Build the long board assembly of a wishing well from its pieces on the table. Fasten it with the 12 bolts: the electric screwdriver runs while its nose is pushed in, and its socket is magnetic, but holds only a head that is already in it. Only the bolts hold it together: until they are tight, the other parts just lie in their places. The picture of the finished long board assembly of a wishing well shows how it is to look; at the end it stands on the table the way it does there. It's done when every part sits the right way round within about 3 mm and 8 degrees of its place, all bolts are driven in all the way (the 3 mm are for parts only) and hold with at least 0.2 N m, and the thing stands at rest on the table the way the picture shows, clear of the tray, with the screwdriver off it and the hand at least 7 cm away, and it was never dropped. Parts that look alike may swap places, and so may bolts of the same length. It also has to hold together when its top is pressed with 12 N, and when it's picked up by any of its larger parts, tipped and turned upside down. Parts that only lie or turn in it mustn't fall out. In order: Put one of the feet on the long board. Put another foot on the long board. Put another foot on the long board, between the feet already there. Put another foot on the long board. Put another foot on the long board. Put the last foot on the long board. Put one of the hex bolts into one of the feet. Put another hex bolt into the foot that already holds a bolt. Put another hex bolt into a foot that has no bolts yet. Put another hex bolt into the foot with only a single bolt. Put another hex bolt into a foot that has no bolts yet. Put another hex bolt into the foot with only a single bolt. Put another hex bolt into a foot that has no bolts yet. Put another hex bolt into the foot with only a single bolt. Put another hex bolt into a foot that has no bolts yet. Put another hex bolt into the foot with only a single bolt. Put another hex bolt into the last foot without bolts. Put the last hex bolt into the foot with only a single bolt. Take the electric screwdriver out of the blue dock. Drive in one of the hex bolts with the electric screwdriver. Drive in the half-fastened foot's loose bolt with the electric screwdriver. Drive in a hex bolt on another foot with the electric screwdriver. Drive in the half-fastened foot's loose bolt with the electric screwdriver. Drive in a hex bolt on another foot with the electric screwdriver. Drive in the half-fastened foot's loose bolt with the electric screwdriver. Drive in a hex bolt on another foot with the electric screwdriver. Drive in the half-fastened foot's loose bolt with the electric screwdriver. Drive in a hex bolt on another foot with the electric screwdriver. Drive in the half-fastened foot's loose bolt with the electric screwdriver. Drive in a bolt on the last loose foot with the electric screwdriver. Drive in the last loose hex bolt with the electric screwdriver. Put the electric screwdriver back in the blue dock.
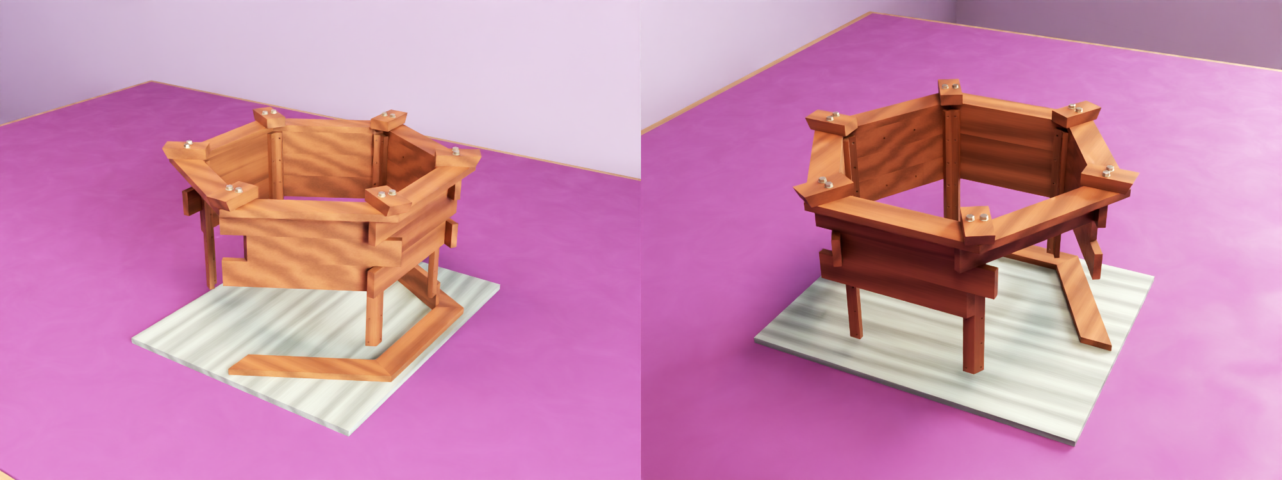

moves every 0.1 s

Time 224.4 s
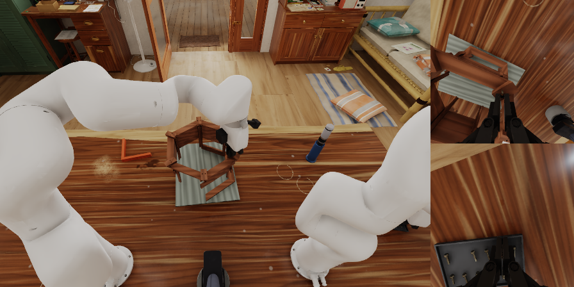C550 R674694321518598494472499404001e596562303 L512648364500600500554499416006e431563298

R492471505499497506500 L499504500
R479467511498495511500 L499504500
R465467516498493515500 L499504500
R456469521497492517500
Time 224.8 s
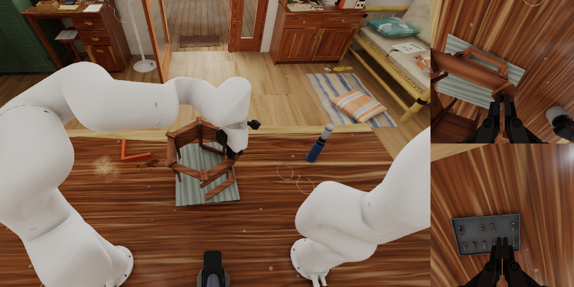C550 R666682325506600493479495402001e588559289 L512649364501600500554499416006e431563298

R453472522497493518500 L499503500500500500514
R450477522497492519500 L499503500500500500505
R450478522498492519500
R450479522497492519500 L501499501500500500500
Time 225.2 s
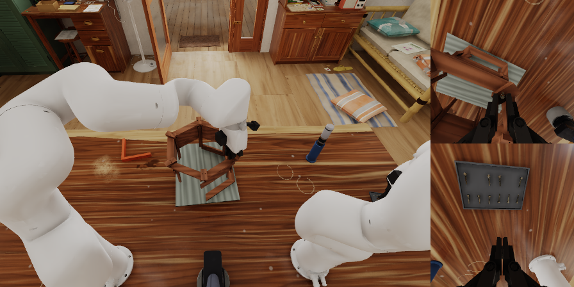C550 R646672334484598489492487401001e584559282 L511650364501600500554499416010e431563298

R452480521497492518500
R451481520497492518500
R449481520498492518500
R448481520498492518500
